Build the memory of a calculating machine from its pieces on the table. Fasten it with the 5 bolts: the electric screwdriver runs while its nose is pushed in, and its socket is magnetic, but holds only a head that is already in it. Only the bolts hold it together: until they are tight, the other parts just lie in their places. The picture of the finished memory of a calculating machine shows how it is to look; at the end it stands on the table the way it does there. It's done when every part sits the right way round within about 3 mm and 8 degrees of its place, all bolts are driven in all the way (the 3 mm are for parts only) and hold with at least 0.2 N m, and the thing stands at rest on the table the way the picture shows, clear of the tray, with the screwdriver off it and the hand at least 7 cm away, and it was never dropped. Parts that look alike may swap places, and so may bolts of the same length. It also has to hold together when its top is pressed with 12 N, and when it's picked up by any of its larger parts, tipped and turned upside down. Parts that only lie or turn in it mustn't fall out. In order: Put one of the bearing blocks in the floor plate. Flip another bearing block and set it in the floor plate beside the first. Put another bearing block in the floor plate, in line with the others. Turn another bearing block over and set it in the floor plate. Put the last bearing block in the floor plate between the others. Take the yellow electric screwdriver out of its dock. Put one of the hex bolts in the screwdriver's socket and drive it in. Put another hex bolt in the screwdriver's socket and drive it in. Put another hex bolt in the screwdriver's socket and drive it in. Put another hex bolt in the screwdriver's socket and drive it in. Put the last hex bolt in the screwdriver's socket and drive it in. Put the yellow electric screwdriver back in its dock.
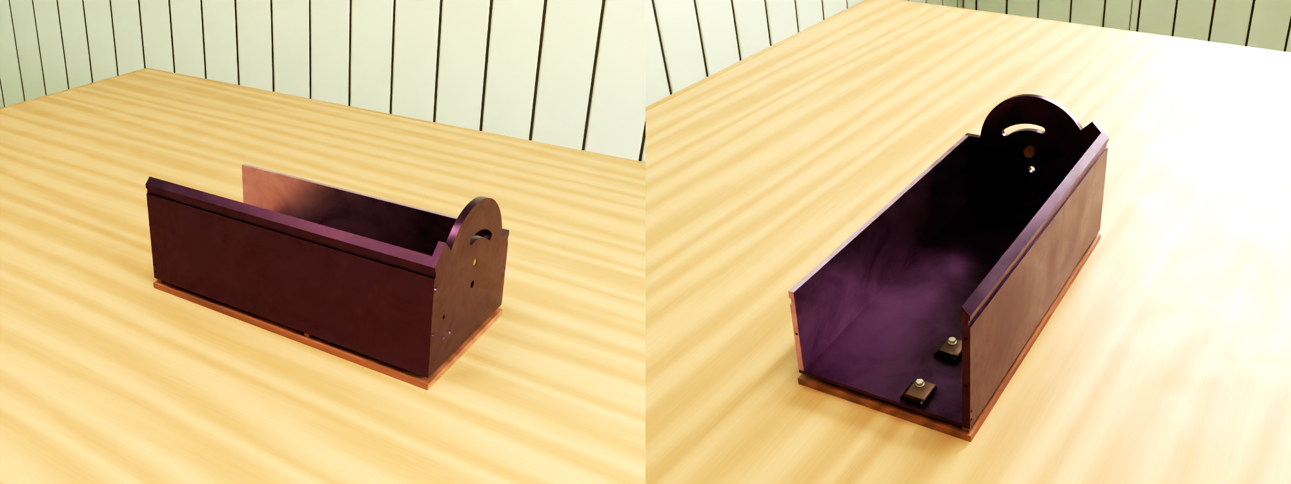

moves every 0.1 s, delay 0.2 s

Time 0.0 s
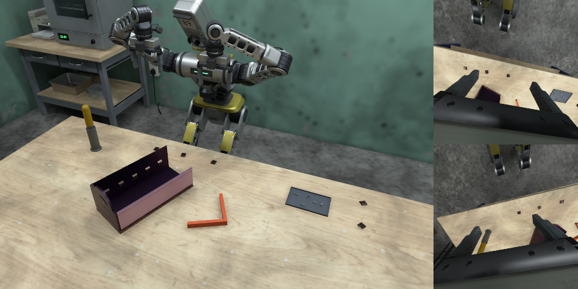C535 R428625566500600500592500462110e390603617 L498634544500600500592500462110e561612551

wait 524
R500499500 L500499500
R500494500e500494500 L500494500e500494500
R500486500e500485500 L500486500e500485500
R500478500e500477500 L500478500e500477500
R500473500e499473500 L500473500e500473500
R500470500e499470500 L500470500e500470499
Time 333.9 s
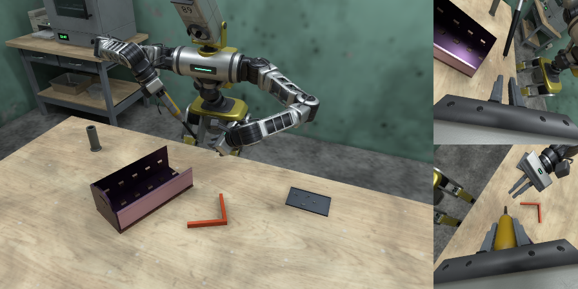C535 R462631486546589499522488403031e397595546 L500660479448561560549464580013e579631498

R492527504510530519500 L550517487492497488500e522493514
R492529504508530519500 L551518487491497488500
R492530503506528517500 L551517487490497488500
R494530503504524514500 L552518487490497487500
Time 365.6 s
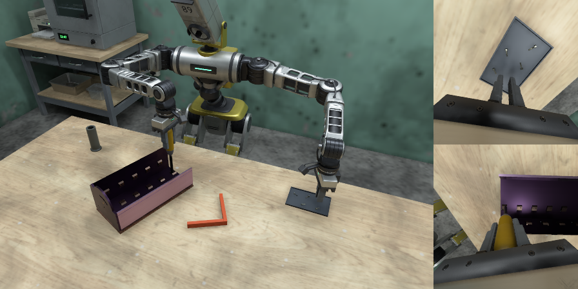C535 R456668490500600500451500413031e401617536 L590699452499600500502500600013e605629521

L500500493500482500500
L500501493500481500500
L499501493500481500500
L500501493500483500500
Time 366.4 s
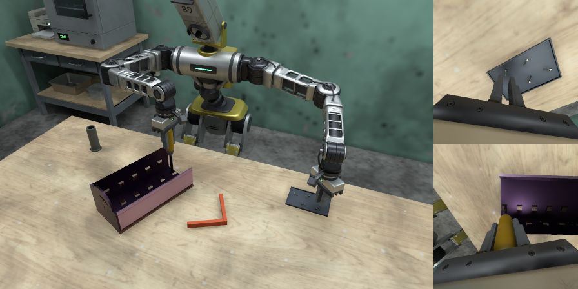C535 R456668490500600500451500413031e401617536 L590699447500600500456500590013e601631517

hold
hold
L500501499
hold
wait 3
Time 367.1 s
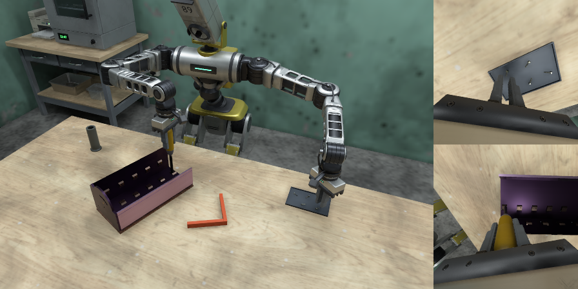C535 R456668490500600500451500413031e401617536 L590699447500600500453500588013e601631517

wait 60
R500506500 L500501500
R500502500 L500503500
R500497500 L500506500
R500493501 L500509500500499500500
R500489501 L500510500
R500481500 L501509500
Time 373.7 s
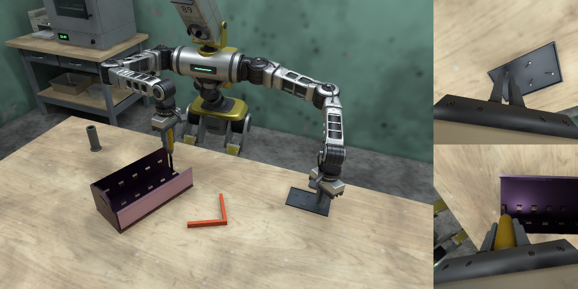C535 R456666490500600500451500413031e401617536 L590702447500600500453500588013e601631517

R501479499 L501507500
R500481499 L500505500
R500484499
R500489500 L500502501
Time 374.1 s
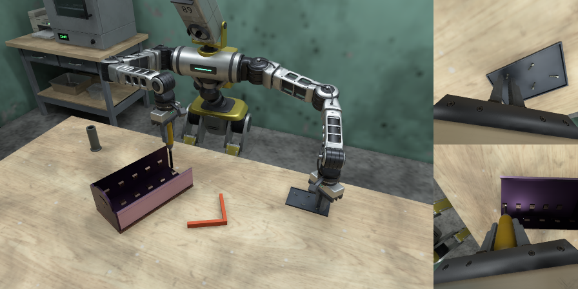C535 R456658489500600500451500413031e402613536 L590704447500600500452500588013e601632516

R500494500
R500496500
R500498500
hold
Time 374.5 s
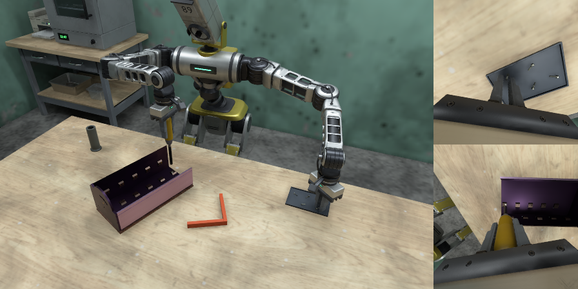C535 R456655489500600500451500413031e402611536 L590704447500600500452500588012e601632516

L500502501500500500488
hold
hold
L500502500
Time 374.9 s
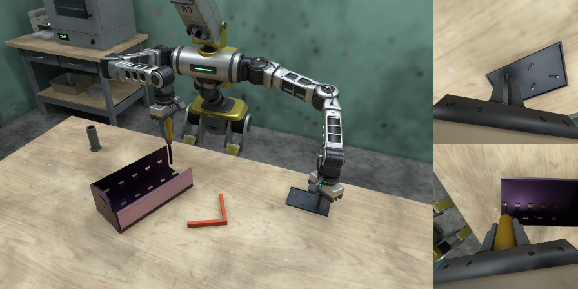C535 R456656490500600500451500413031e402611536 L590704447500600500452500588002e601632516

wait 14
L500501500
R501496499500500498500 L500498500
R502491499500500495500 L499494500
R502485499500500492500 L497488500501501501500
R503479499500500489500 L493485502502502502500
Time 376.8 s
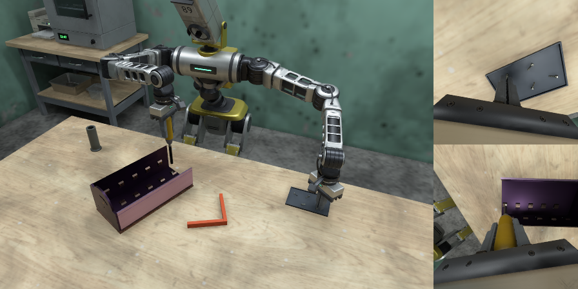C535 R457654489503600500451502413031e402611537 L590703447500600500452500588002e601632517

R506472498500500484500 L486482505503503503500
R507466497501500481500 L479480508504505504500
R508463497501500479500 L472479510505508506500
R509464496500500479500 L467480512507509508500
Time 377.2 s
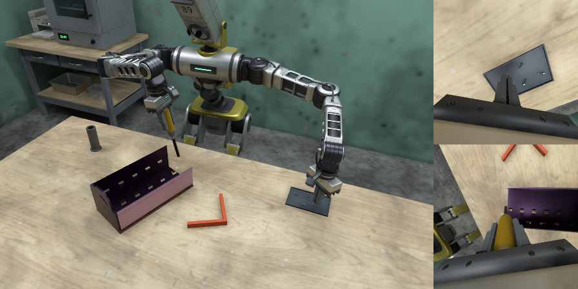C535 R459643488525597500452513413031e398611539 L584696449496600504457495590002e601630517

R508469497500500481500 L460481514509511510500
R507476498500500485500 L454482515509512511500
R506484498500500489500 L452483516509512511500e491497490
R505489498500500492500 L452482516508512512500
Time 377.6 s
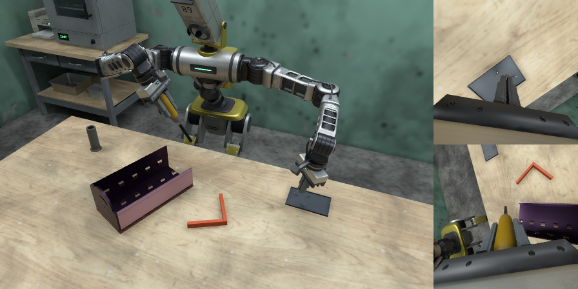C535 R462630487550587500457525413031e396613540 L568688455485597517473480594002e599630514

R503495499500500495500 L453481516508512513500
R502499499 L453481516508512513500
R501500500 L453480516507511514500
L453480516506511514500
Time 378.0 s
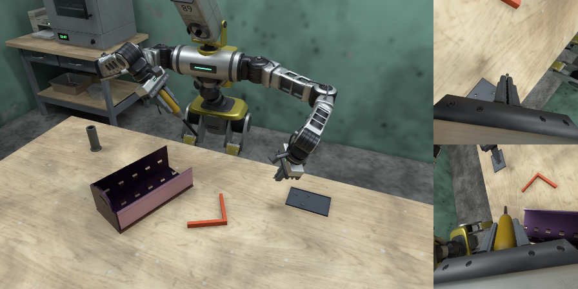C535 R464627486557582500460528413031e396613540 L545679463471590533498464593002e595629510

L452481516506511515500
L450481516506511515500e485501487
L451481515506510515500
L452480514505509515500
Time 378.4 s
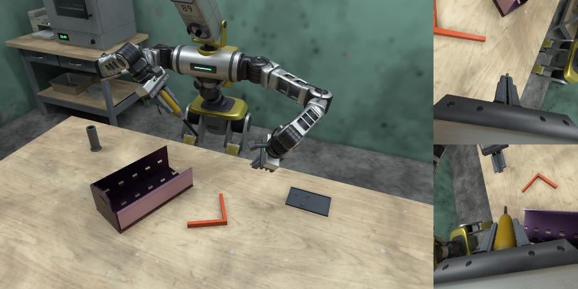C535 R464628486557582500459528413031e396614540 L527671469460580545518459589002e589630505

L454481515505509516500
L455482516505508516500
L457485517504507514500
L461489518503506512500
